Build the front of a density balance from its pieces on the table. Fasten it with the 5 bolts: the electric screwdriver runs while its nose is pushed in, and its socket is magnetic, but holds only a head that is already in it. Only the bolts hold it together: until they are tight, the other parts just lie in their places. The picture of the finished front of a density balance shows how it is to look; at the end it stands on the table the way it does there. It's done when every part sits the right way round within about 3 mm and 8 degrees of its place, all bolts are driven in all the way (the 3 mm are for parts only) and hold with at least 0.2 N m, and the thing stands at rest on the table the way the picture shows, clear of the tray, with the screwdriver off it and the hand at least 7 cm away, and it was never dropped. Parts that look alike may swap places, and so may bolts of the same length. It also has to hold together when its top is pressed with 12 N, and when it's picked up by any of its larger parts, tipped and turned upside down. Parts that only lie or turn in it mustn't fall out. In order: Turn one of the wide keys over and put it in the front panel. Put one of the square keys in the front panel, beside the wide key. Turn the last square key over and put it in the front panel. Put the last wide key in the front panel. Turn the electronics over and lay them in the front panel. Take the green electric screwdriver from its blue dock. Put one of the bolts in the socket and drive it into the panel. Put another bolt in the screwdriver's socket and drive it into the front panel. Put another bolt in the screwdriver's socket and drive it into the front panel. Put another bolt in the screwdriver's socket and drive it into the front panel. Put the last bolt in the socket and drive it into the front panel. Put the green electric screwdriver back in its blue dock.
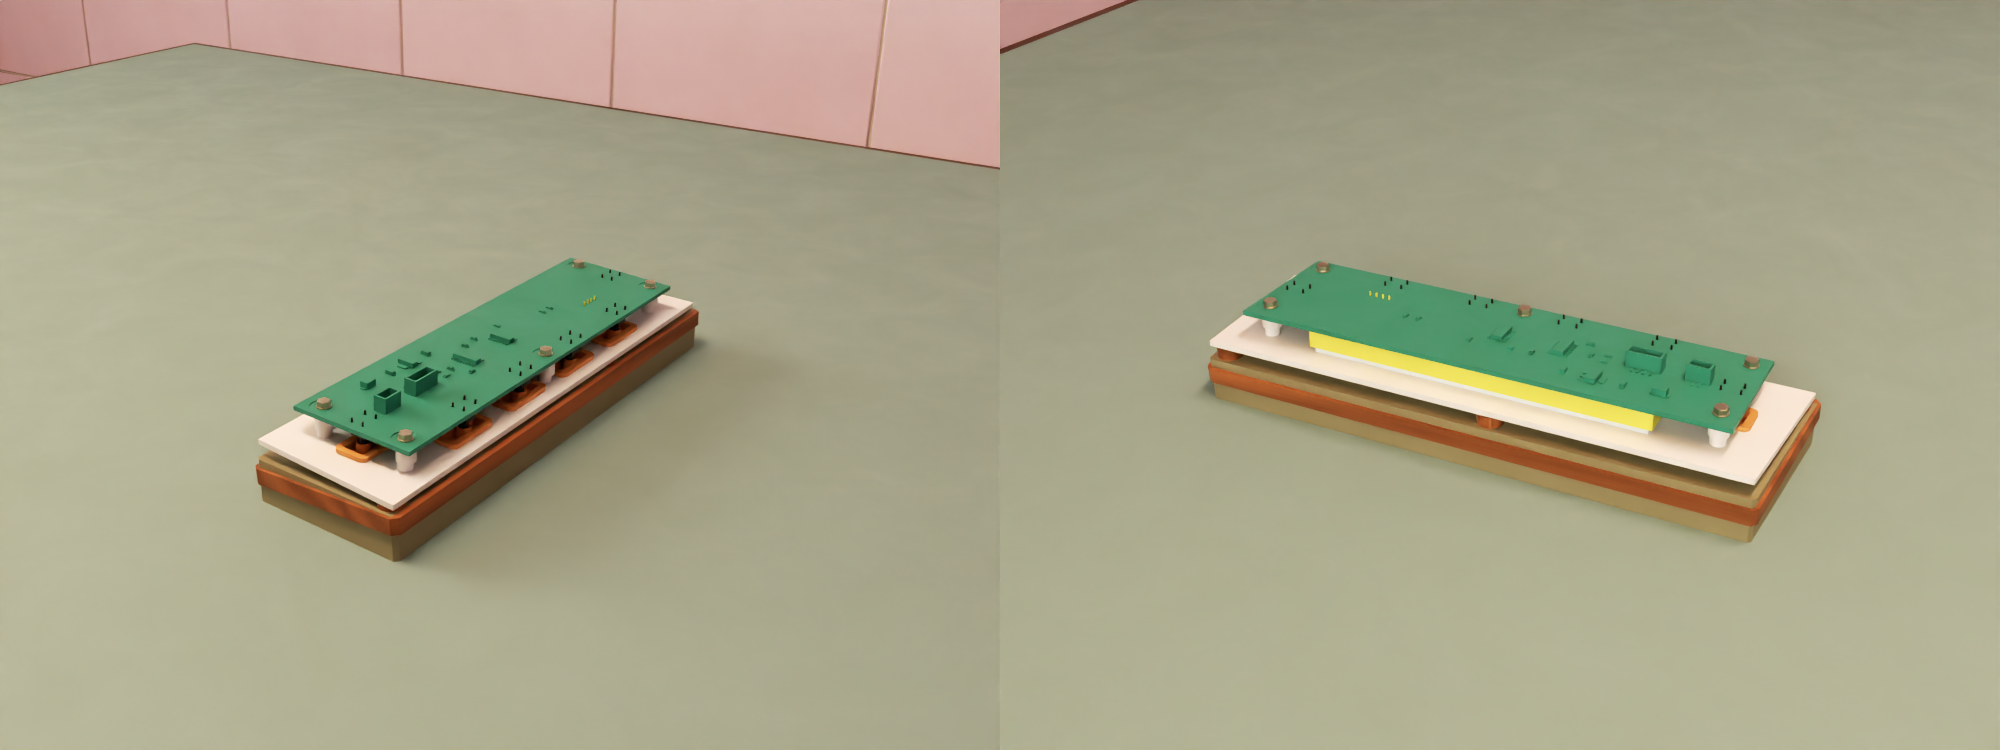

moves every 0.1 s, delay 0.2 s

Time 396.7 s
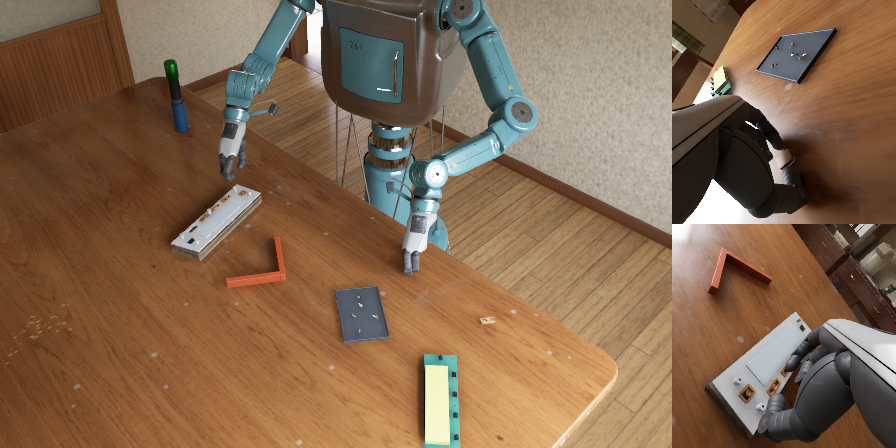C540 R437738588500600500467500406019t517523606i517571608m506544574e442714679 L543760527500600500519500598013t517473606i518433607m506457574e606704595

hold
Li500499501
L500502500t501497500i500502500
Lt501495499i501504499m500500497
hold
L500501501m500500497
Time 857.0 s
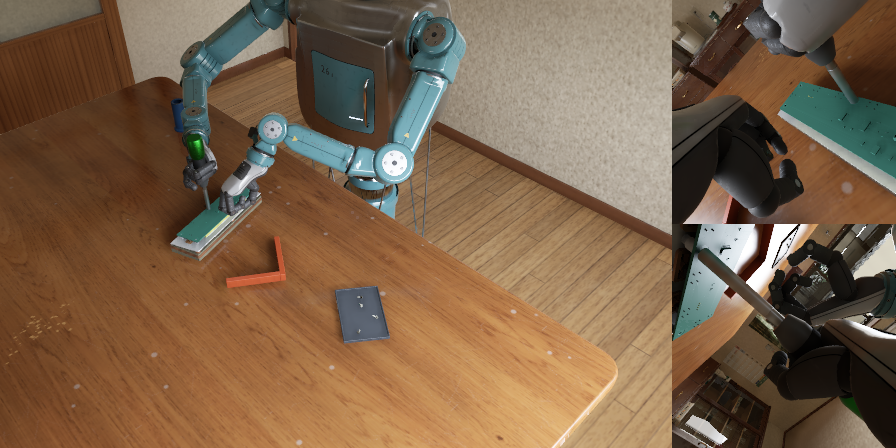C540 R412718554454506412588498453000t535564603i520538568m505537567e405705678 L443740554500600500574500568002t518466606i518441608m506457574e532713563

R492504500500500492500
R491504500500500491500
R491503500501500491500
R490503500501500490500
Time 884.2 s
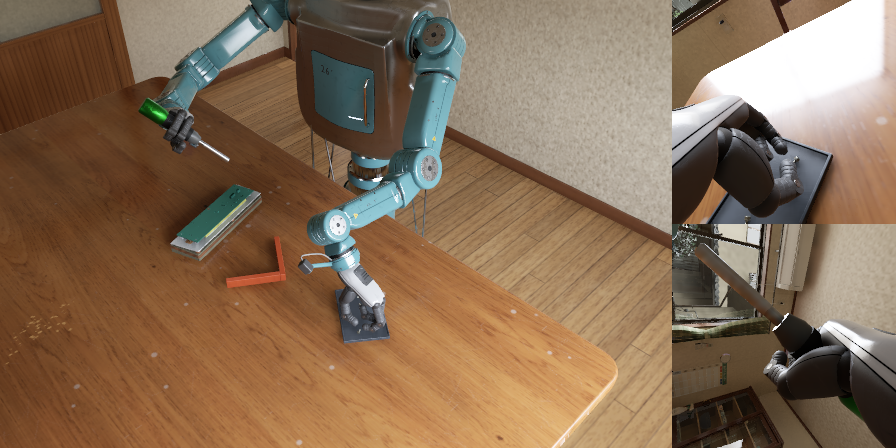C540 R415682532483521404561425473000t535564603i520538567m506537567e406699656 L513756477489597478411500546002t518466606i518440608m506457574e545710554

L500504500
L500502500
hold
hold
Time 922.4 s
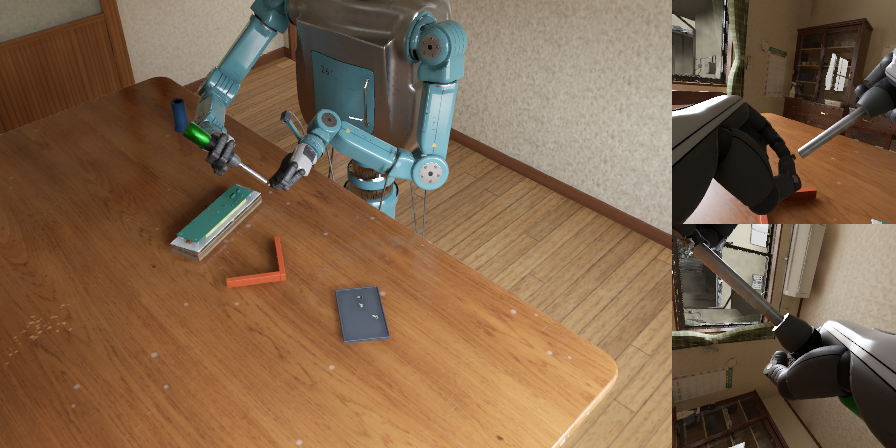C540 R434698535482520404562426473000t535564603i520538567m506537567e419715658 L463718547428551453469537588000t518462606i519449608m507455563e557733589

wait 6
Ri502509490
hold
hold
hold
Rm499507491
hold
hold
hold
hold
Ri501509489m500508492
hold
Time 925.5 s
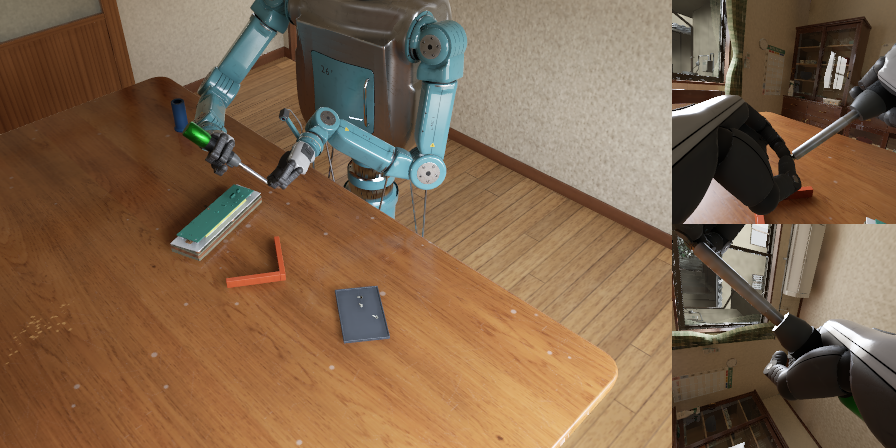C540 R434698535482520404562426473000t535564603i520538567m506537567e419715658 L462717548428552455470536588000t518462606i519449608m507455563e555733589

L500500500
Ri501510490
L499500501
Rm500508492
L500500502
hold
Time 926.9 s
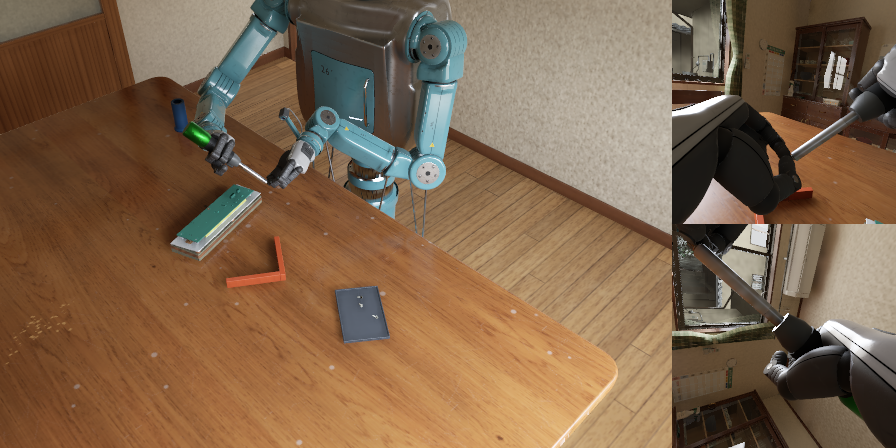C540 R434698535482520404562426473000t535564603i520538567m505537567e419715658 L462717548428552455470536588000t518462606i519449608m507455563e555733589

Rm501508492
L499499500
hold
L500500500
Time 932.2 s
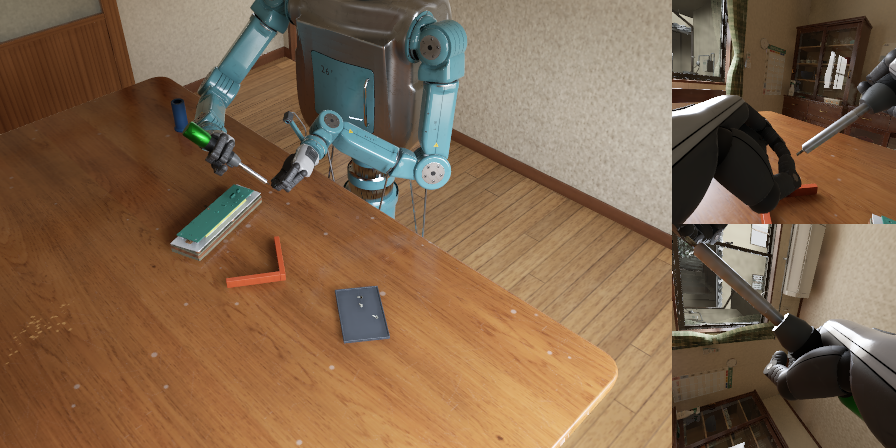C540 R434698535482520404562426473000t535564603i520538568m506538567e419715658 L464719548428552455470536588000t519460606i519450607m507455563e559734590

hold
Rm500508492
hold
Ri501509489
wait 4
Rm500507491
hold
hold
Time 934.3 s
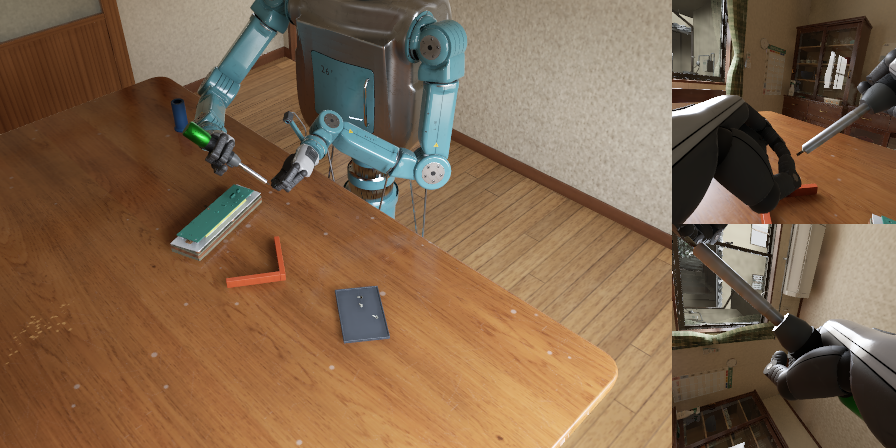C540 R434698535482520404562426473000t535564603i520538567m505537567e419715658 L464719548428552455470536588000t519460606i519450607m507455563e559734590

R486497497502502508500m500508492 L509508498500507492500m500500501
R485501496502503512500 L500511492501512486500t499498499i500499500m500501504e510492476
R484504495502503515500 L488512485502516481500t499502500i499494501m500501509
R484507494503503516500 L479512480502518477500t499505501i499490501m500501506
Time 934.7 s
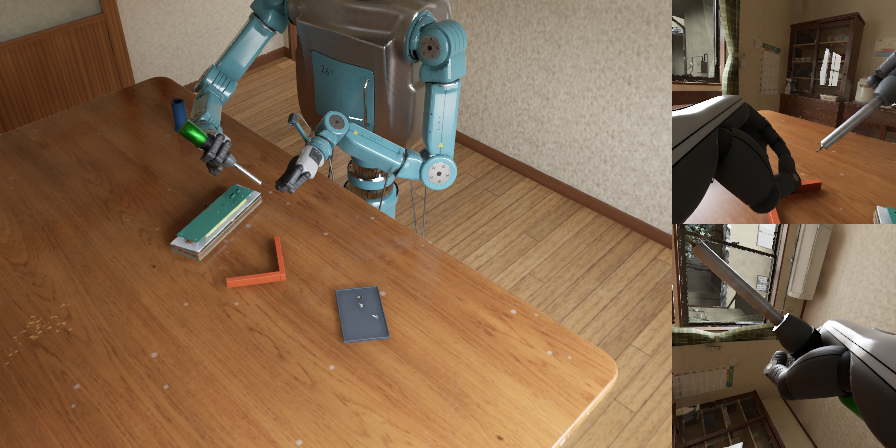C540 R430697534480520404566431471000t535564603i520538567m505537567e416712658 L467721548428556458477537590000t519460606i519450607m507455563e563733588

R485507494503504517500 L475512479502520475500m500500504
R484507494503504517500 L474512479502521475500m500500502e479474457
R485506494503504517500 L474513478502521475500t500502500
R485507494503504517500 L473513478502521475500m500500504
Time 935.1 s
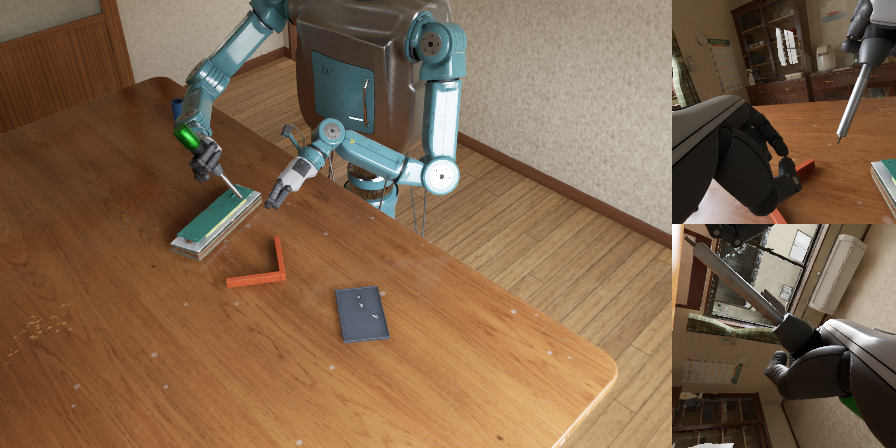C540 R423700532470516406579449466000t535564603i520538567m505537567e412707656 L460728541442578477513536592000t517464606i519442608m507456570e559727573

R485507494502504517500 L472513480502521475500
R484507494502504516500 L472513480502521475500
R485508494503504516500 L474513482502519477500
R486509495503504515500 L477511484501517480500
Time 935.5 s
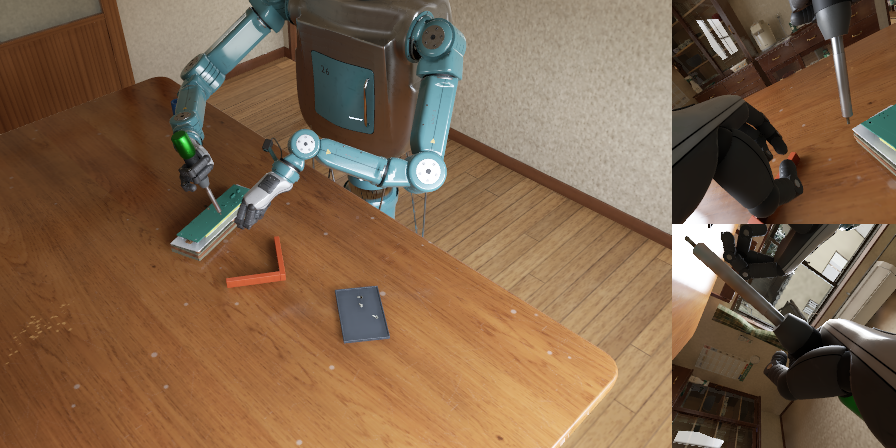C540 R416702529461509408587471460000t535564603i520538567m505537567e410703654 L449735532470595494551521583002t517466606i518440608m507457574e547714558

R489510496502503512500 L483508489501512486500
R493512498502502508500 L492504495500506493500
R496512499501501504500
R499512500i502509490
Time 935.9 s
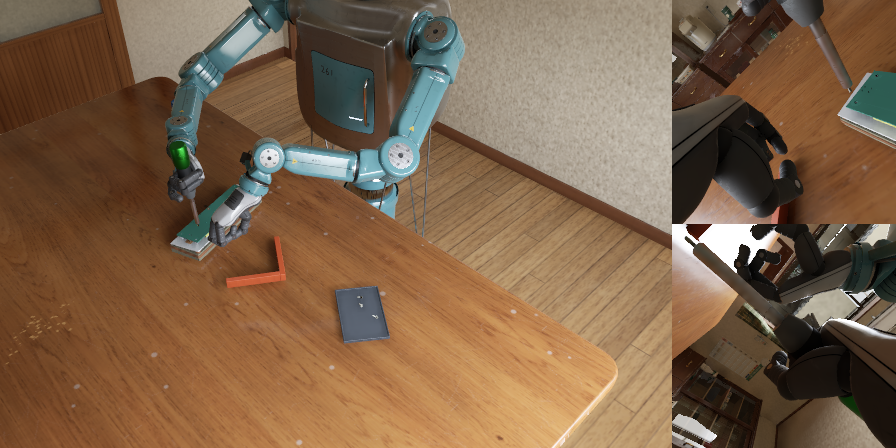C540 R411706527456503410589490456000t535564603i520538567m505537567e409701652 L442739526497600500572503569003t517466606i518440608m507457574e532702553

R500510501501500500500
hold
hold
R500500500
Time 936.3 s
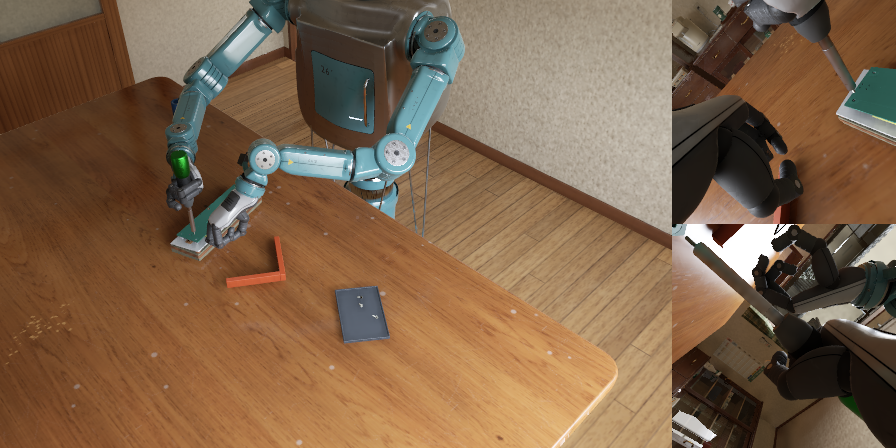C540 R409711527454500411589496454000t535564603i520538567m505537567e412704652 L441740525500600500574500567003t517466606i518440608m507457574e531701553

hold
hold
R500499500
hold
hold
Ri501509489
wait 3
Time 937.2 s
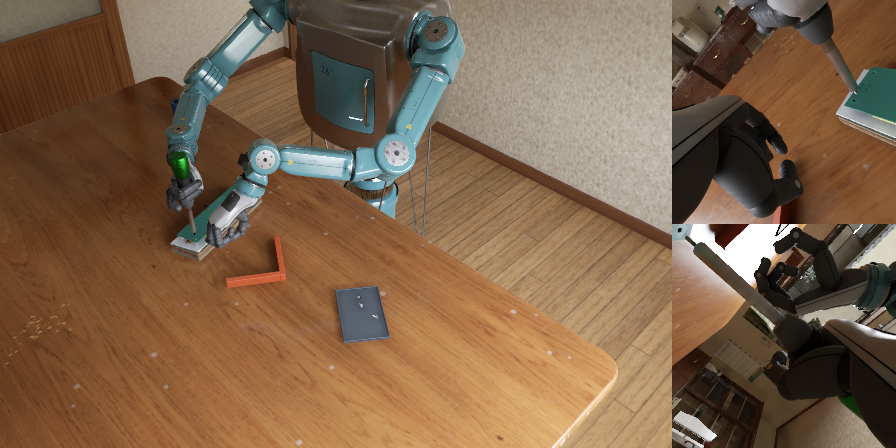C540 R409712527454501411589496454000t535564603i520538567m505537567e412704652 L441740525500600500574500567003t517466606i518440608m507457574e531701553

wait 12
Ri501509489
hold
hold
hold
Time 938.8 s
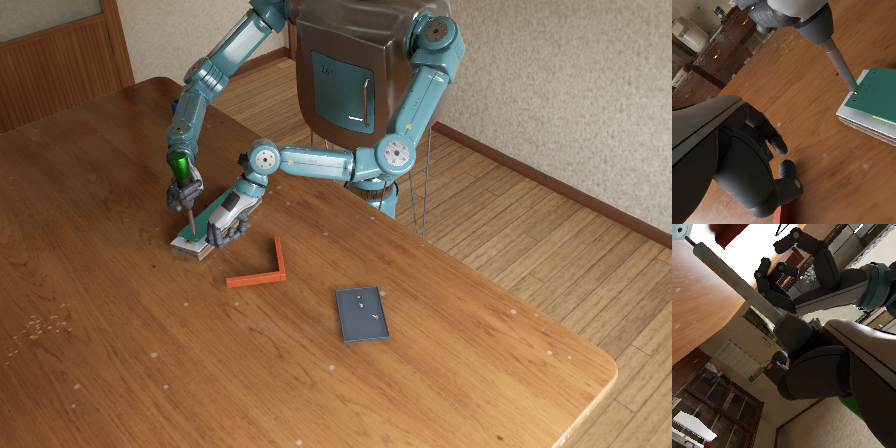C540 R409712527454501411589496454000t535564603i520538567m505537567e412704652 L441740525500600500574500567003t517466606i518440608m507457574e531701553

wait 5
Rm501508492
hold
hold
hold
hold
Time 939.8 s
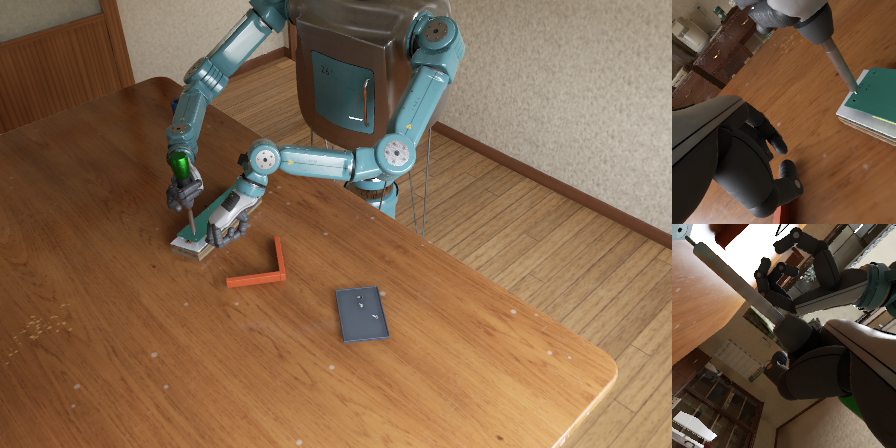C540 R409712527454501411589496454000t535564603i520538567m506537567e412704652 L441740525500600500574500567003t517466606i518440608m507457574e531701553

hold
Rm500508492
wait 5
Rm499508491
hold
hold
hold
hold
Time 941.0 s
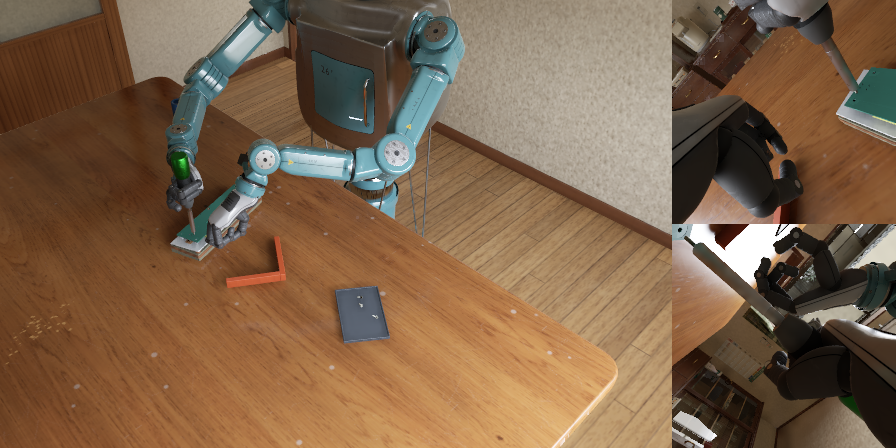C540 R409712527454501411589496454000t535564603i520538567m505537567e412704652 L441740525500600500574500567003t517466606i518440608m507457574e531701553

hold
Rm501508492
hold
Ri501510490
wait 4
R500500499
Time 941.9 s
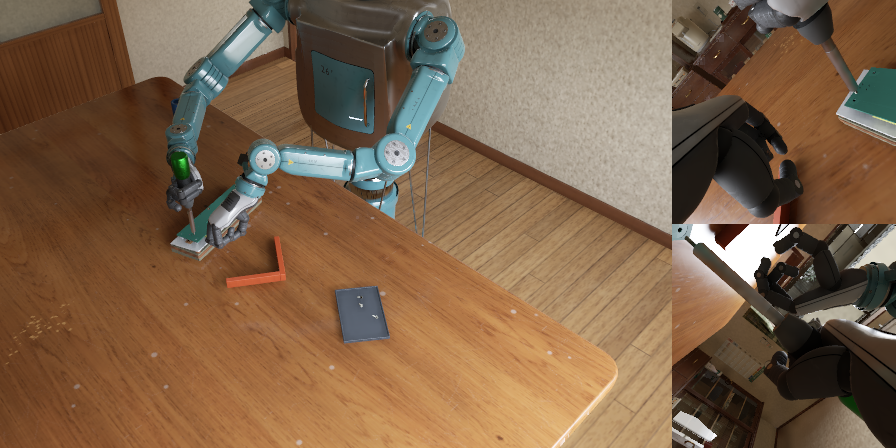C540 R409712527454501411589496454000t535564603i520538568m506538567e412704652 L441740525500600500574500567003t517466606i518440608m507457574e531701553

R501501498i501509489
R502502497
R502503497
R501503497m500507491
R501502498
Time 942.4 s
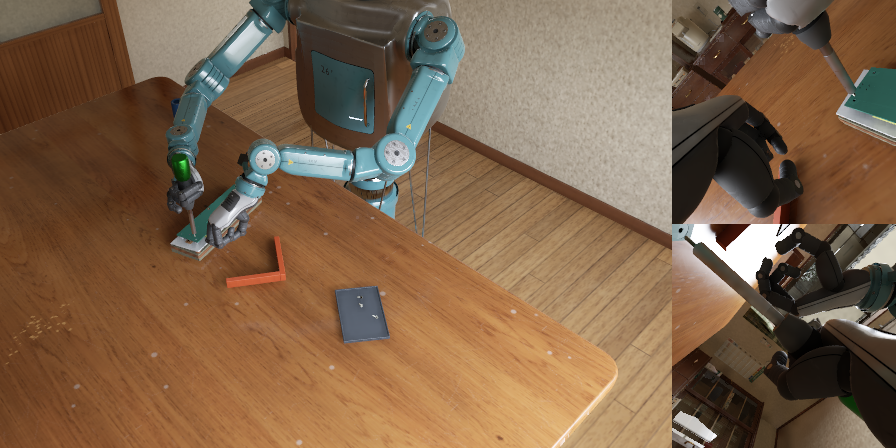C540 R410712526454501411589496454000t535564603i520538568m506538567e413705651 L441740525500600500574500567003t517466606i518440608m507457574e531701553

R501501499
hold
hold
R500500500
hold
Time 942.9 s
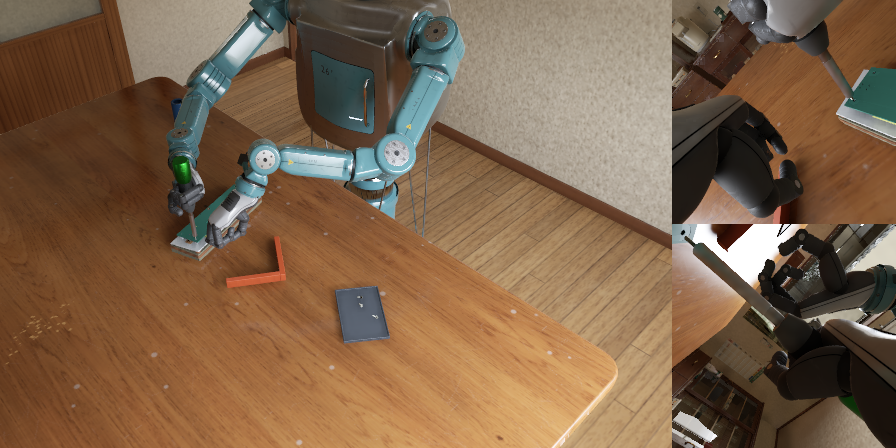C540 R410713525454501411589496454000t535564603i520538567m505537567e414706650 L441740525500600500574500567003t517466606i518440608m507457574e531701553

hold
hold
hold
Ri502509489
hold
hold
Rm500508492
hold
hold
hold
hold
hold
hold
Ri501509490
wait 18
Ri501509489
hold
R500501501
hold
hold
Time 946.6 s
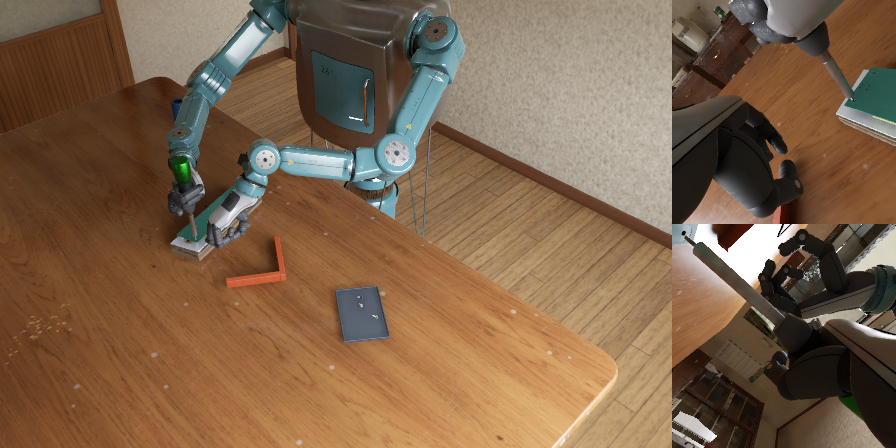C540 R410713525454501411589496454000t535564603i520538567m505537567e414706650 L441740525500600500574500567003t517466606i518440608m507457574e531701553

R500500500
R500501500
R500501500
R500501500
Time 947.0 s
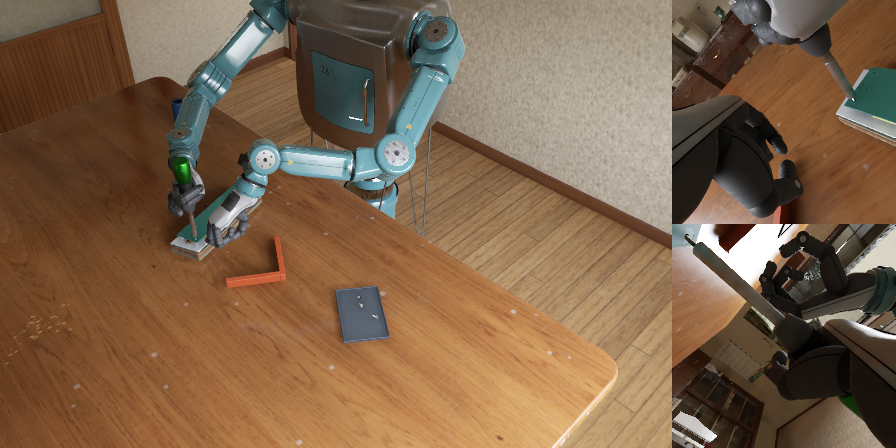C540 R410714525454501411589496454000t535564603i520538567m505537567e414706650 L441740525500600500574500567003t517466606i518440608m507457574e531701553

hold
R500502500
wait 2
R500501501
hold
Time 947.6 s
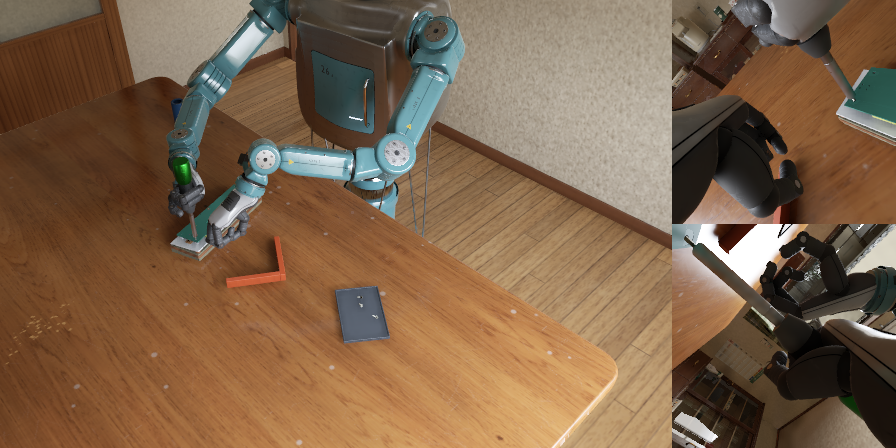C540 R410714525454501411589496454000t535564603i520538567m505537567e414706650 L441740525500600500574500567003t517466606i518440608m507457574e531701553

R500500500
hold
hold
hold
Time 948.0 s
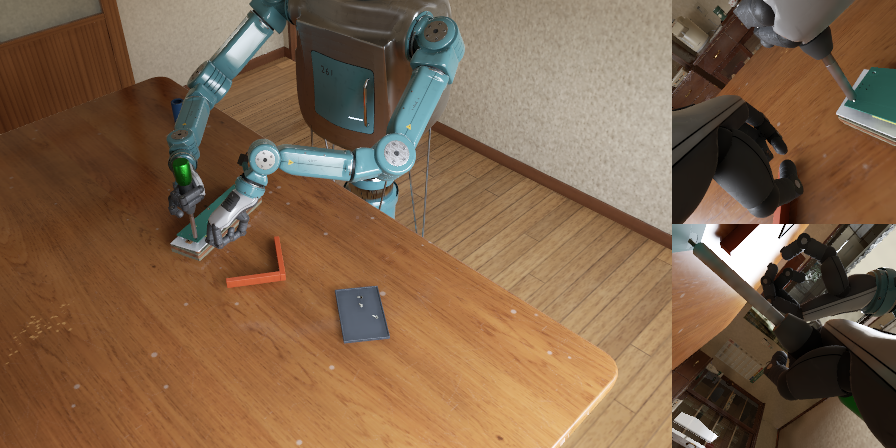C540 R410715525454501411589496454000t535564603i520538567m505537567e415706650 L441740525500600500574500567003t517466606i518440608m507457574e531701553

hold
hold
hold
hold
hold
hold
hold
hold
hold
hold
Ri501509490
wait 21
R500500500
R500501500
hold
R500501500
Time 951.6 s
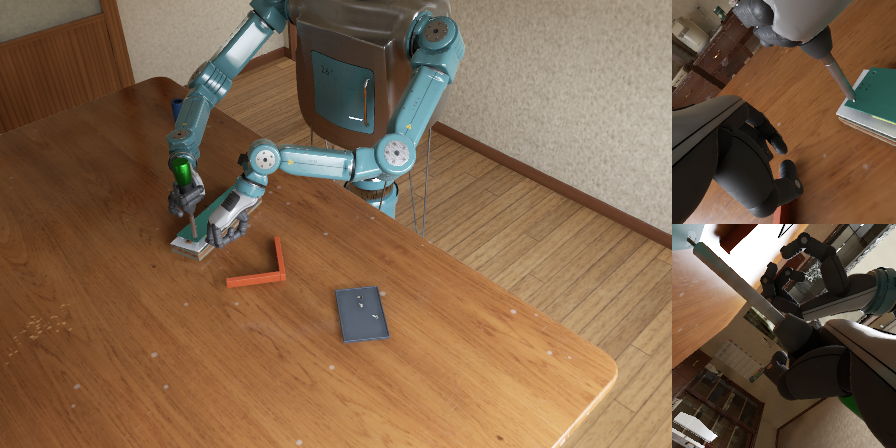C540 R410714525454501411589496454000t535564603i520538568m505537567e415706650 L441740525500600500574500567003t517466606i518440608m507457574e531701553

hold
R500501500
hold
R500501500
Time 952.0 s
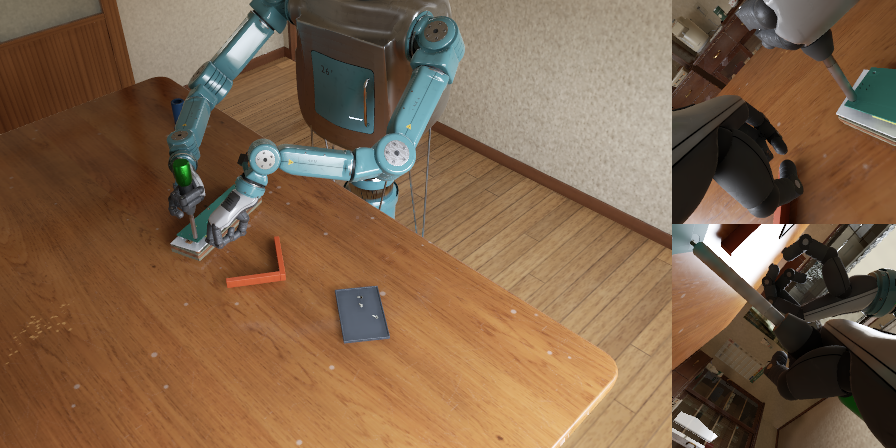C540 R410715525454501411589496454000t535564603i520538568m505537567e415707650 L441740525500600500574500567003t517466606i518440608m507457574e531701553

hold
hold
R500501500i502509489
hold
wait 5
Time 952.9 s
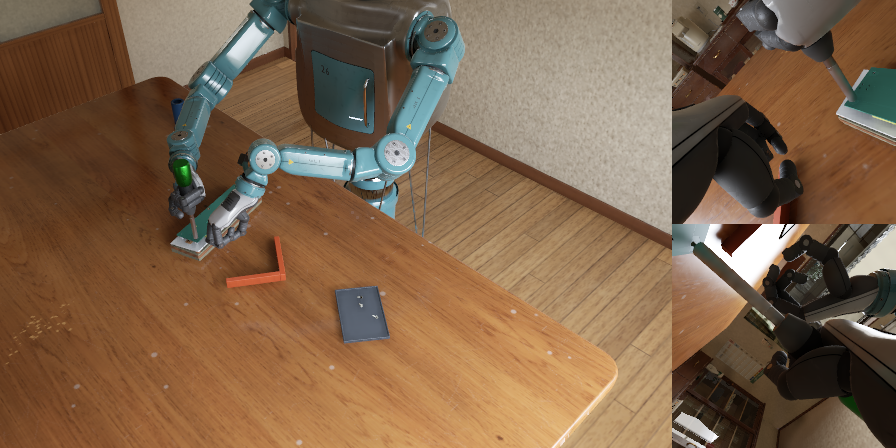C540 R410715525454501411589496454000t535564603i520538567m505537567e415707650 L441740525500600500574500567003t517466606i518440608m507457574e531701553

hold
hold
hold
hold
Ri501509489
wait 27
R500502500
Rm501508492
R500503500
hold
hold
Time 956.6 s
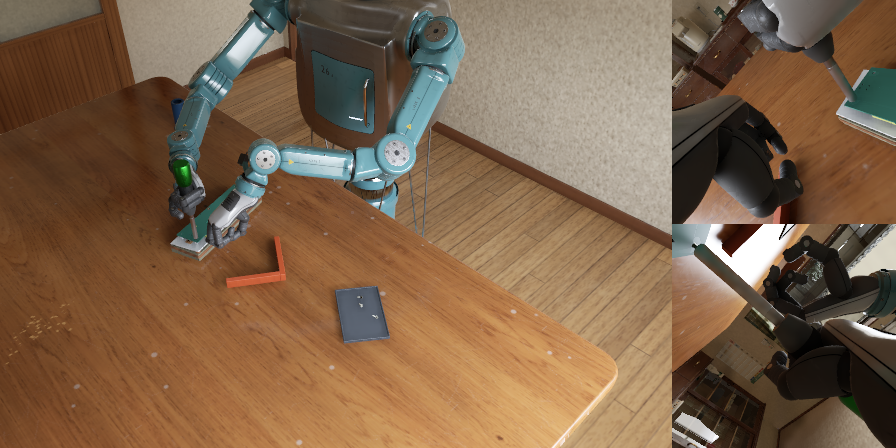C540 R410716525454502411589496454000t535564603i520538567m505537567e415707650 L441740525500600500574500567003t517466606i518440608m507457574e531701553

R500503501m500508492
hold
hold
hold
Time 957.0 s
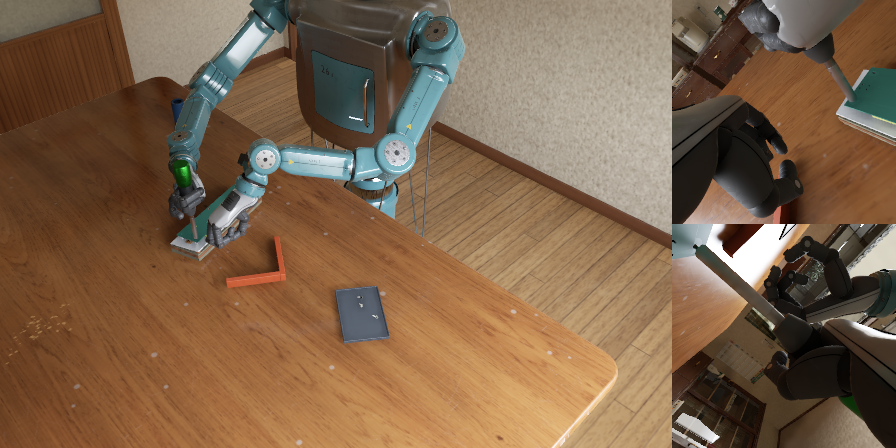C540 R410716525454502411589496454000t535564603i520538567m506537567e415707650 L441740525500600500574500567003t517466606i518440608m507457574e531701553

R500503500
hold
hold
hold
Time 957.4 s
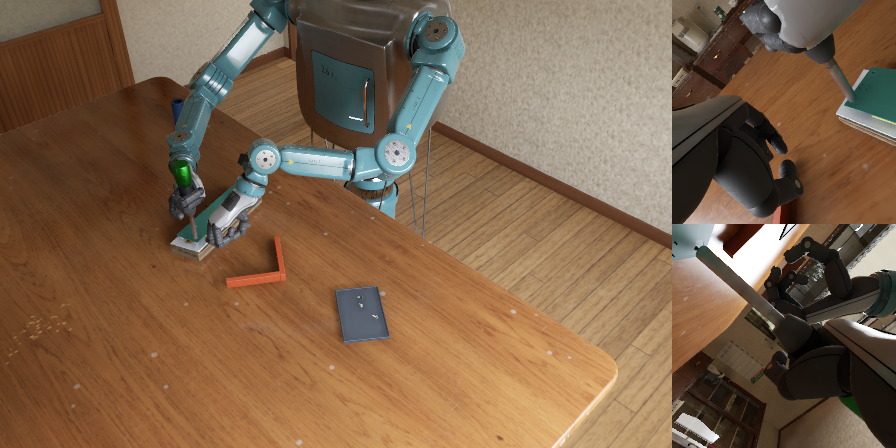C540 R410716525454502411589496454000t535564603i520538567m506537567e415707650 L441740525500600500574500567003t517466606i518440608m507457574e531701553

R500503500i501509490
hold
Rm500508492
hold
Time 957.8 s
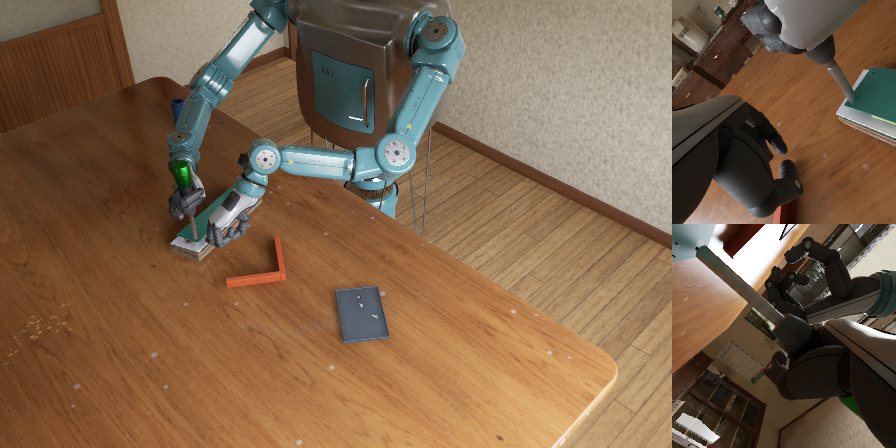C540 R410716525454502411589496454000t535564603i520538568m506537567e416707650 L441740525500600500574500567003t517466606i518440608m507457574e531701553

R500503501
hold
Ri501509489
R500503500
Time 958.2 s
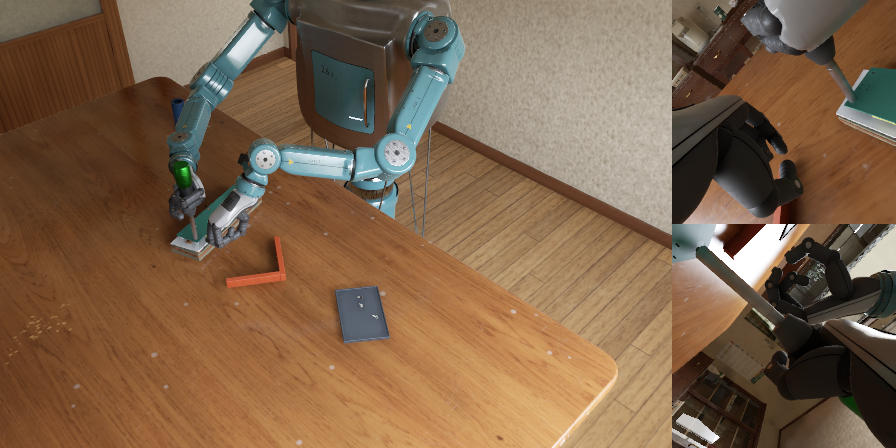C540 R410717525454502411589496454000t535564603i520538568m505538567e416707650 L441740525500600500574500567003t517466606i518440608m507457574e531701553

hold
hold
hold
R500503501
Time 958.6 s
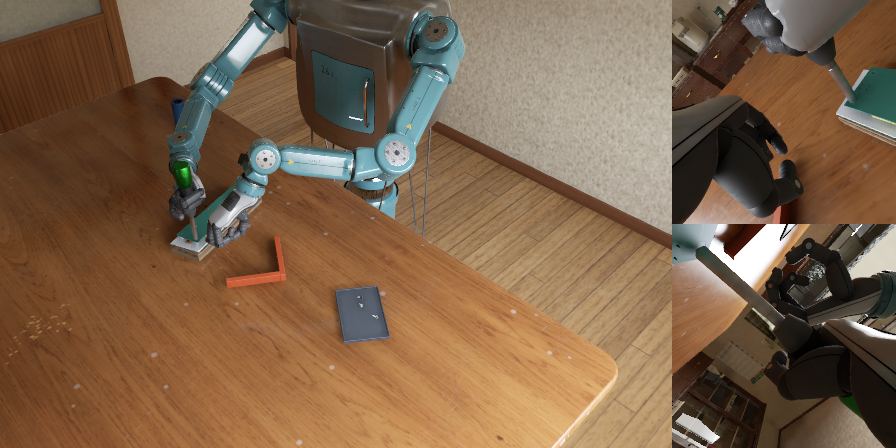C540 R410717525454502411589495454000t535564603i520538568m505538567e416707650 L441740525500600500574500567003t517466606i518440608m507457574e531701553

hold
R500504500
hold
hold
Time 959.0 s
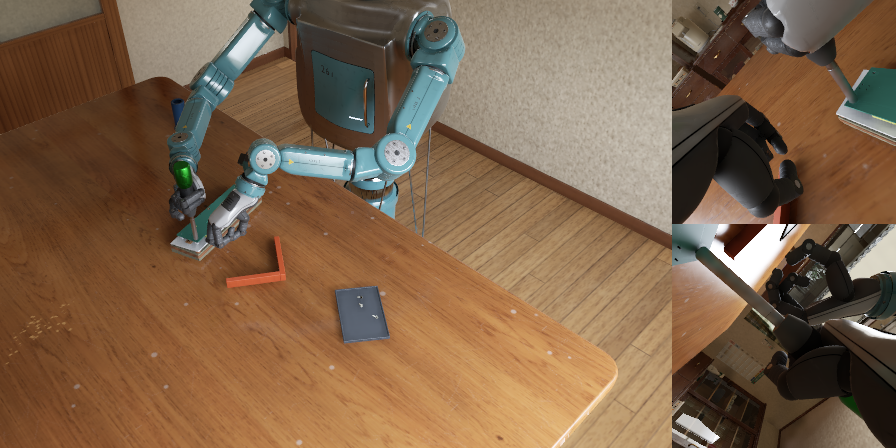C540 R410717525454502411589496454000t535564603i520538568m505538567e416707650 L441740525500600500574500567003t517466606i518440608m507457574e531701553

hold
hold
Rm500507491
Ri502509489
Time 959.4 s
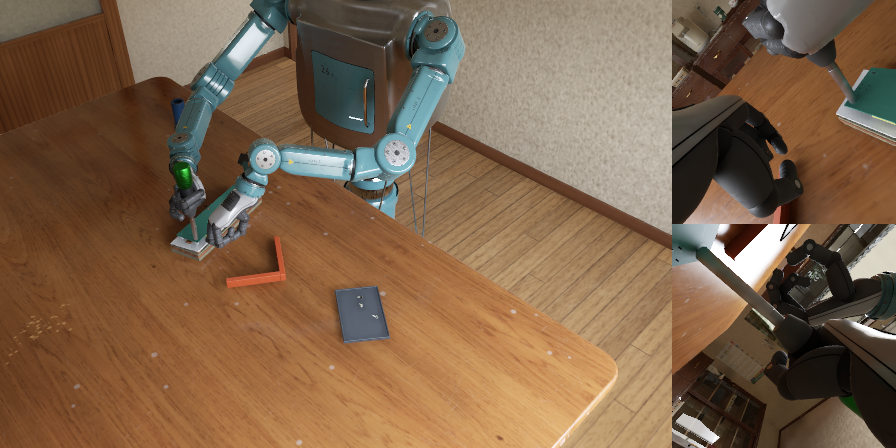C540 R410717525455502411589495455000t535564603i520538568m505538568e416707650 L441740525500600500574500567003t517466606i518440608m507457574e531701553

hold
hold
hold
Rm500507491e501502501
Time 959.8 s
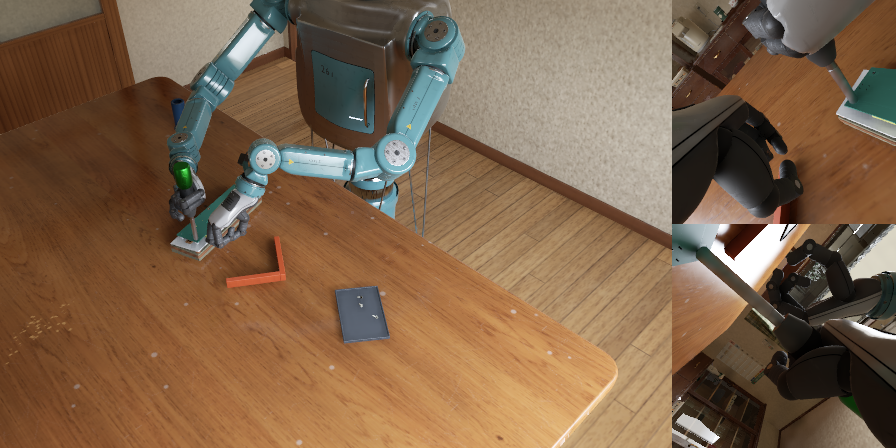C540 R410717525455502411589495454000t535564603i520538568m505538567e416707650 L441740525500600500574500567003t517466606i518440608m507457574e531701553

hold
hold
hold
hold
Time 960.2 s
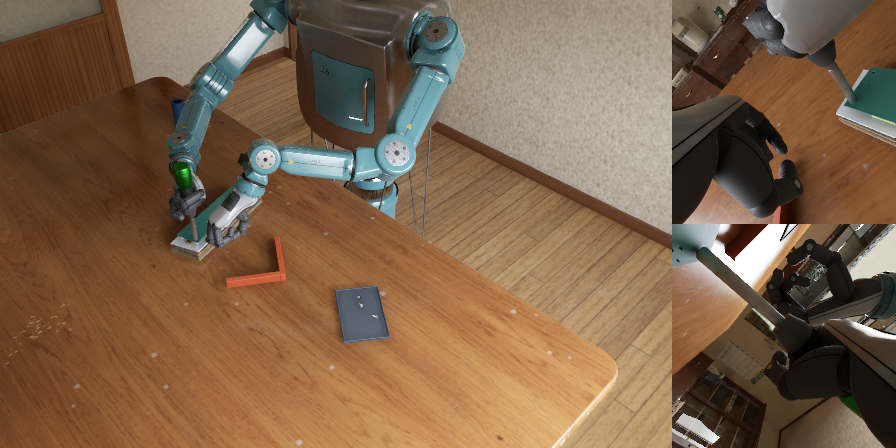C540 R410717525454502411589496454000t535564603i520538568m505537567e416707650 L441740525500600500574500567003t517466606i518440608m507457574e531701553

hold
R500501501
R499501501500500500500i501509489m501508491
R497501500500500498500
R494502500500500495500
R491502500500500493500
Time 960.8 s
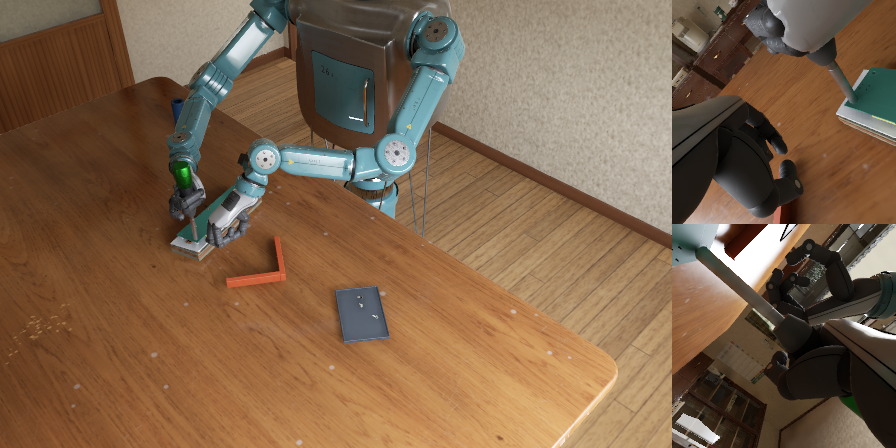C540 R410717525454502411589496454000t535564603i520538568m505537567e415707650 L441740525500600500574500567003t517466606i518440608m507457574e531701553

R490503500500500492500
R490503499500500491500
R490503499500500491500
R490502500501500491500m500508492
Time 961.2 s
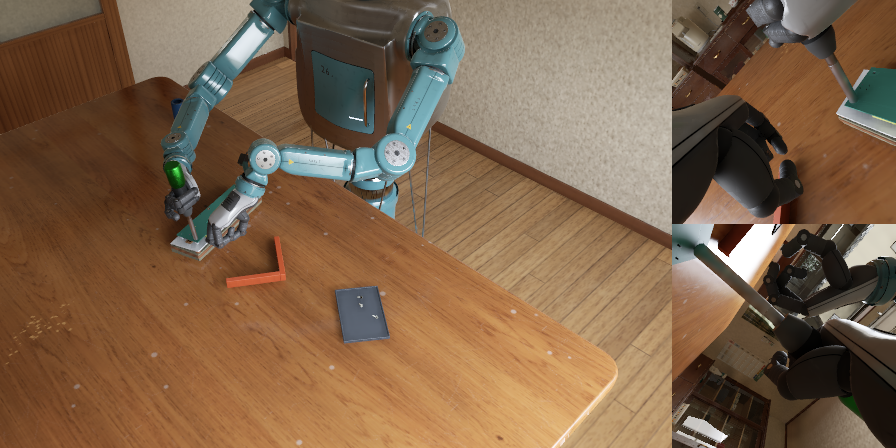C540 R407717525455507411588487454000t535564603i520538568m506537567e415706649 L441740525500600500574500567003t517466606i518440608m507457574e531701553

R491502500501500492500
R492501499500500492500
R493501499500500493500
R494500500501500494500
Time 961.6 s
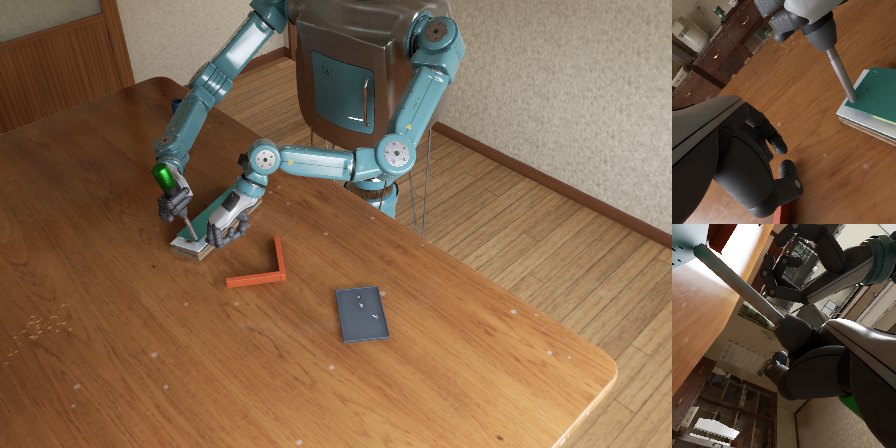C540 R403719525456514411586476454000t535564603i520538568m506537567e416706648 L441740525500600500574500567003t517466606i518440608m507457574e531701553

R496500500501500496500
R498500500
R501501500
hold
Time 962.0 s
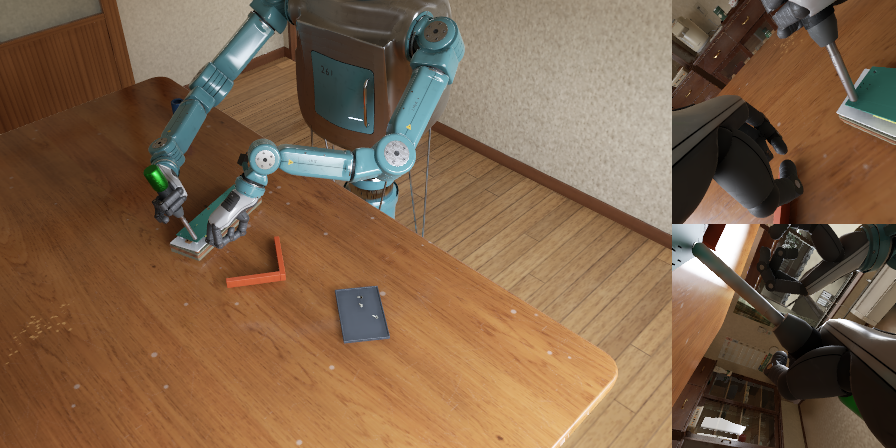C540 R400720525457517411583469454000t535564603i520538568m506538567e416706647 L441740525500600500574500567003t517466606i518440608m507457574e531701553

Ri502509488
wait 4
Ri501509489
hold
hold
R500499500
R500497500
R500496500
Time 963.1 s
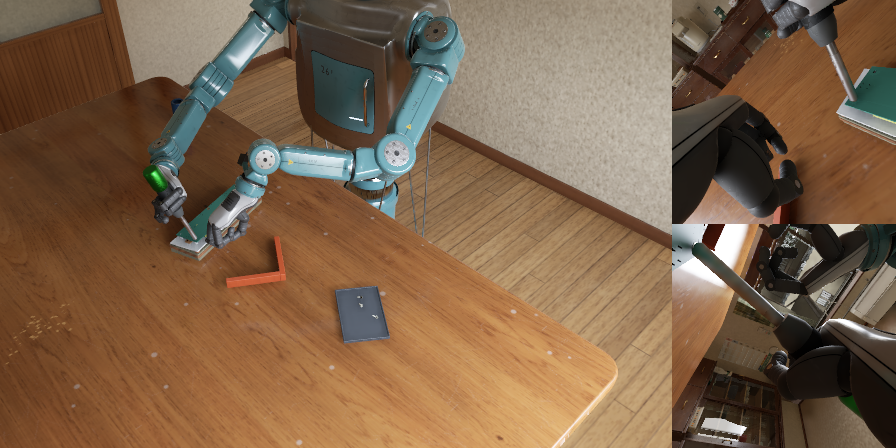C540 R400720525457518411583469454000t535564603i520538567m506537567e416705646 L441740525500600500574500567003t517466606i518440608m507457574e531701553

R501494500
R501492500
R500490500
R499488500
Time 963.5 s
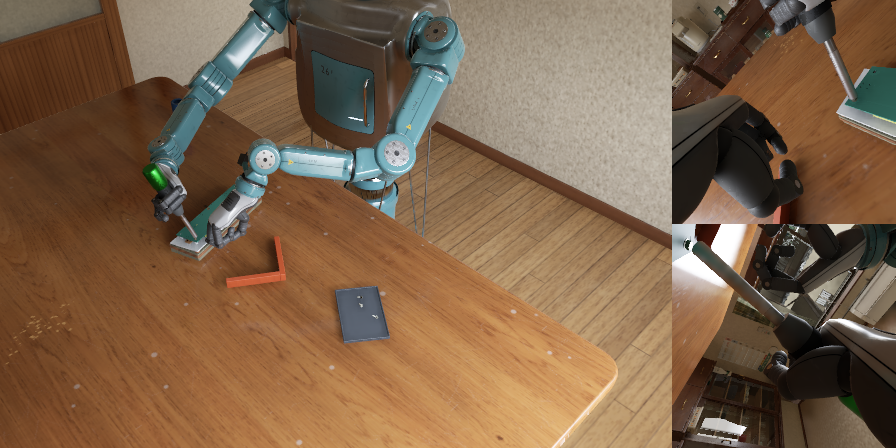C540 R400719525458518411583469454000t535564603i520538567m506537567e416705647 L441740525500600500574500567003t517466606i518440608m507457574e531701553

R500490500m499508492
R500494500
hold
hold
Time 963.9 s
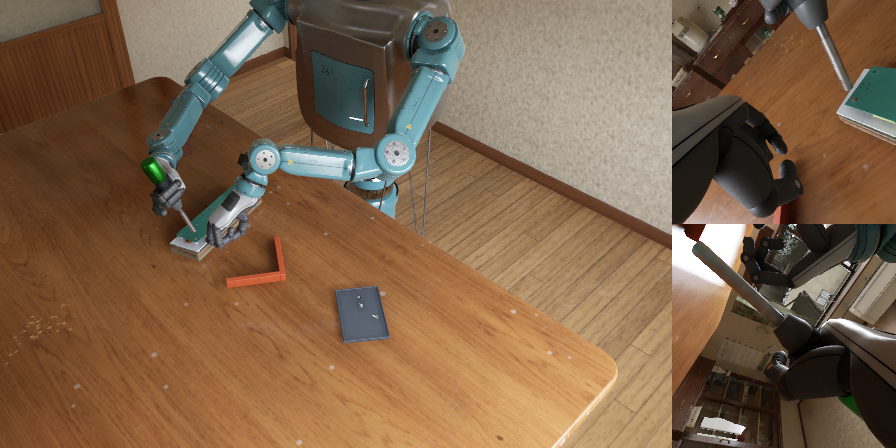C540 R400715525457518411583469454000t535564603i520538567m505537567e414703648 L441740525500600500574500567003t517466606i518440608m507457574e531701553

hold
Rm501508491
hold
hold
hold
hold
hold
Rm500508492
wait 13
Ri501510490
hold
hold
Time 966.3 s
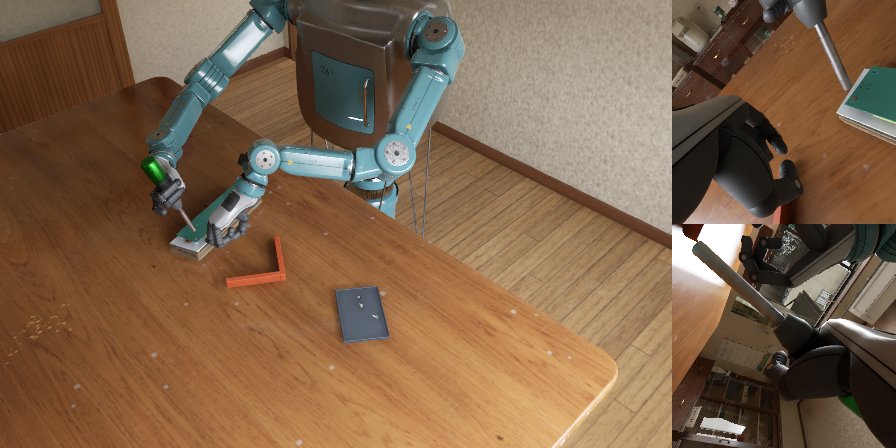C540 R400715524457518411583469454000t535564603i520538567m506537567e413703648 L441740525500600500574500567003t517466606i518440608m507457574e531701553

hold
hold
hold
hold
hold
Ri501509489
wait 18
Ri502509489
hold
hold
hold
hold
Ri501509489
hold
hold
hold
hold
Rm500507491
hold
hold
hold
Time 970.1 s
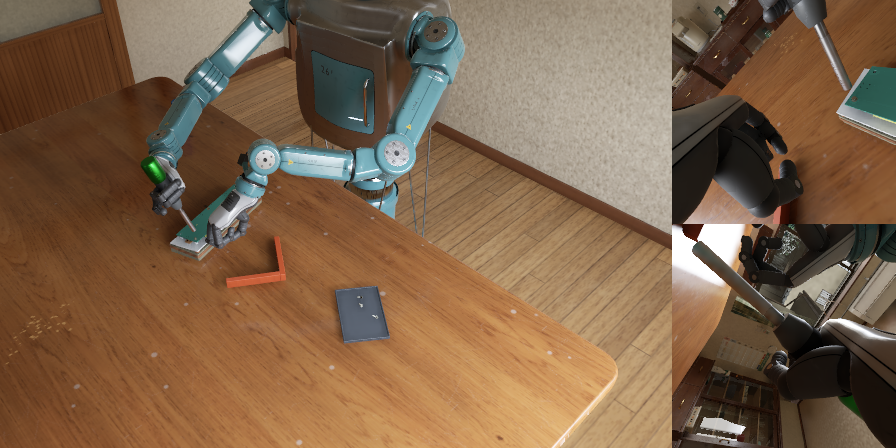C540 R400715524457518411583469454000t535564603i520538567m505537567e413703648 L441740525500600500574500567003t517466606i518440608m507457574e531701553

hold
hold
hold
hold
hold
Rm500508492
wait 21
Ri501510490
hold
hold
hold
hold
